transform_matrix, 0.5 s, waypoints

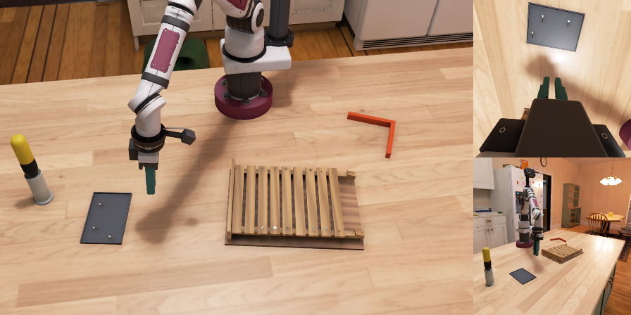R 385 -265 110, 0 -9 -100, -100 9 -1, 11. Camera 1131 -171 995, -67 9 -74, 13 99 0
matrix: -0.086 -0.996 0.000 0.385 -0.992 0.085 -0.090 -0.265 0.090 -0.008 -0.996 0.110; gripper: 0.011

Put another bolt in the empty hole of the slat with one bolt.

matrix: -0.109 -0.994 0.001 0.349 -0.994 0.109 -0.010 -0.386 0.010 -0.002 -1.000 0.085
